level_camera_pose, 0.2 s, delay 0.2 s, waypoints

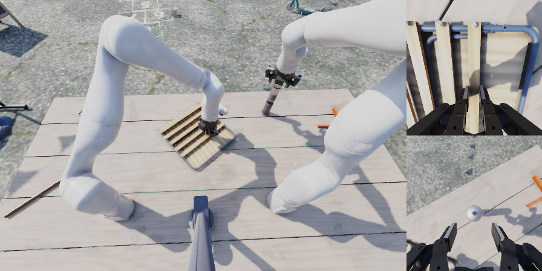R 334 558 618, 20 91 37, 88 0 -47, 63. L 29 769 488, 0 100 0, 67 0 -74, 17. Camera 811, 0 85 52, 100 0 0
R584640405520591537588500453063 L507692372500600500567500426017

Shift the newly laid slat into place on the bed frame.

R583639405520591537588500453063 L507692372500600500566500425028
